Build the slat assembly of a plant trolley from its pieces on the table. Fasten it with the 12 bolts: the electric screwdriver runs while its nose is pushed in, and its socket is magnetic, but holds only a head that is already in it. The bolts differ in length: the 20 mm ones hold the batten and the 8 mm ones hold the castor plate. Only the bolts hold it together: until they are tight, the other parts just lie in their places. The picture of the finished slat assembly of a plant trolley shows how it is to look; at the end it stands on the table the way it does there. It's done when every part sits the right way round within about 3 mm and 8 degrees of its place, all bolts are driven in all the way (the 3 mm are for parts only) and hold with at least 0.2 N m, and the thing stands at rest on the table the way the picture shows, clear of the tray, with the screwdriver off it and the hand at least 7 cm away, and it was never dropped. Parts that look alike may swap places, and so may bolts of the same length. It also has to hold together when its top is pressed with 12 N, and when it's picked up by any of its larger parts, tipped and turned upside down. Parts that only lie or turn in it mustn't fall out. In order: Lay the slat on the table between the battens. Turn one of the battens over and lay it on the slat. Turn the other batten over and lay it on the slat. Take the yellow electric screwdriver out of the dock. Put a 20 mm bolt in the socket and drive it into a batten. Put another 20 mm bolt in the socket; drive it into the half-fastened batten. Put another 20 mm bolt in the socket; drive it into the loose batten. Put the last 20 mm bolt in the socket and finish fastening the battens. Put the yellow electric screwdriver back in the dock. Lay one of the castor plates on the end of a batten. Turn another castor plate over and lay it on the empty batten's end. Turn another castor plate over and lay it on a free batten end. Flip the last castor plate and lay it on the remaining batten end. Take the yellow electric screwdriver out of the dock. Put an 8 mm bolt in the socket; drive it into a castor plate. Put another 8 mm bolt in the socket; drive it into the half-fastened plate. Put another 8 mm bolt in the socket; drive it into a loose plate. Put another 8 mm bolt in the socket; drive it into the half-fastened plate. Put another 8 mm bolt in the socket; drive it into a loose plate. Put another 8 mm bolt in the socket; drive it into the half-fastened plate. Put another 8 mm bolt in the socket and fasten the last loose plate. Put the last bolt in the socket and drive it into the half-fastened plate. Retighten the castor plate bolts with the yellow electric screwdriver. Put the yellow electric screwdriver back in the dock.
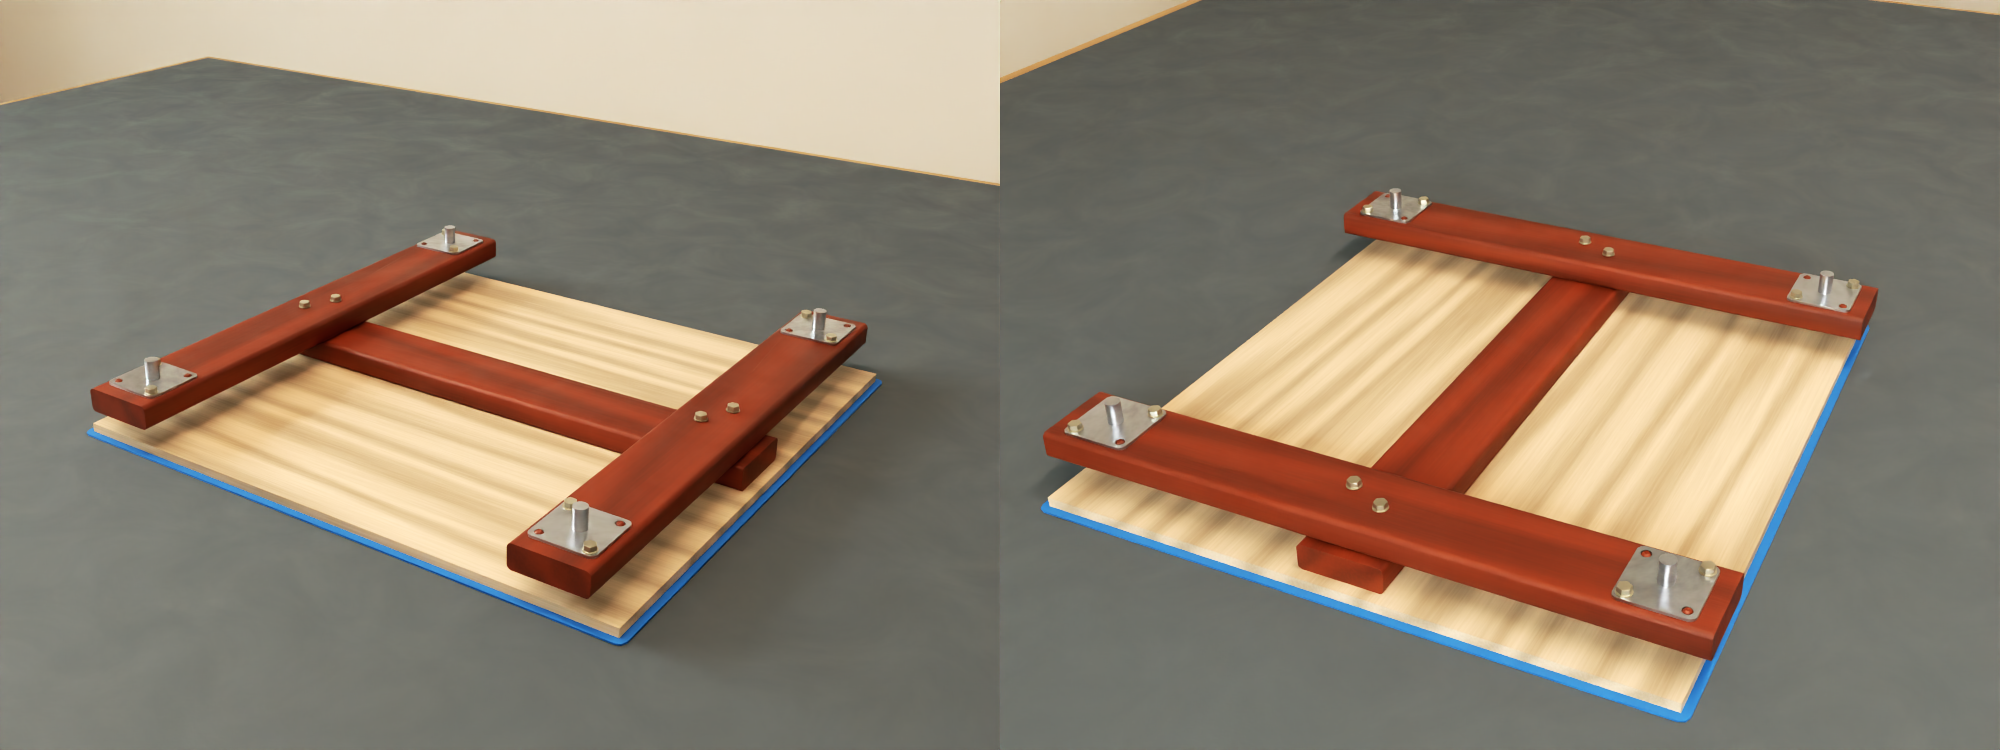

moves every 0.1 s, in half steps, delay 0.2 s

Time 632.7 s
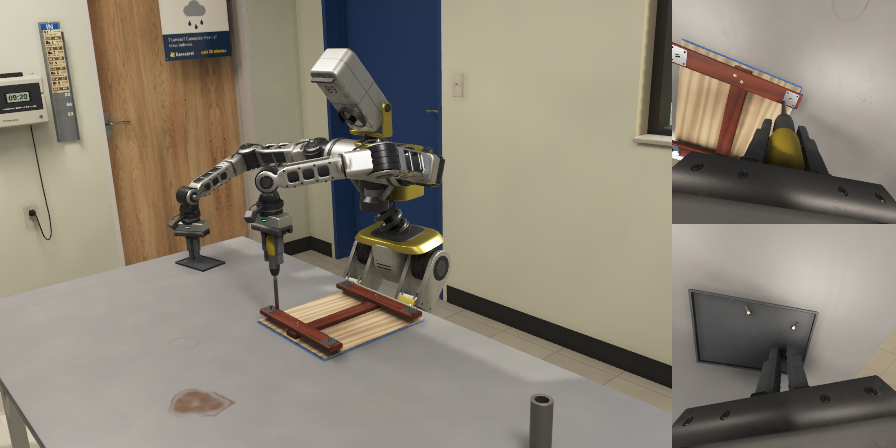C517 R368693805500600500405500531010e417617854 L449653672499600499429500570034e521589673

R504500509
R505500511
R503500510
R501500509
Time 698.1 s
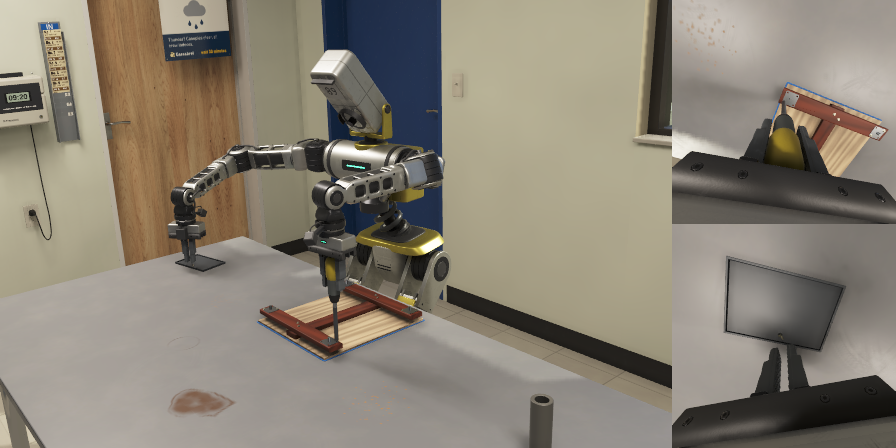C517 R369688783500600500596500474011e410616840 L488652620500600500429500570034e546595663

hold
hold
R500500500
R502504506 L500506497
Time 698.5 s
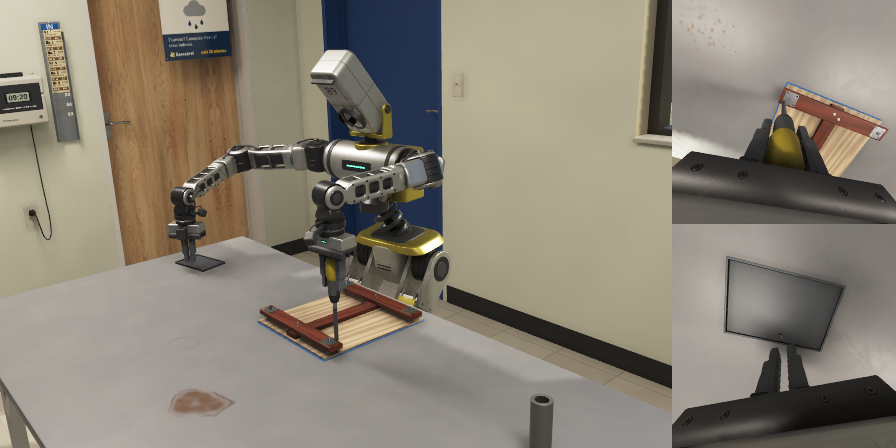C517 R369688783500600500596500474011e410616840 L488652620500600500429500570034e546595663

R503508515500502500500
R504512526499504498500
R507516530499504498500 L502506499
R506518522500504500500
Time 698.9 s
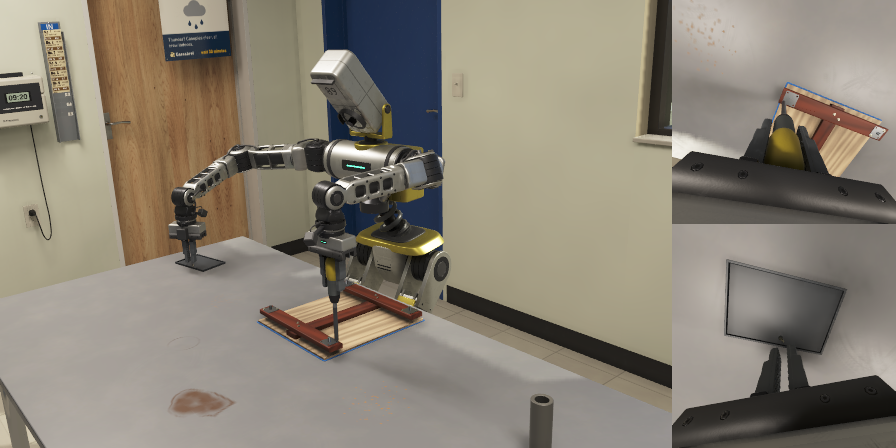C517 R369689785500600500596500473011e410616841 L488652620500600500429500570034e546595663

R503516510
R501514504 L500508497
R501512502
R500508500
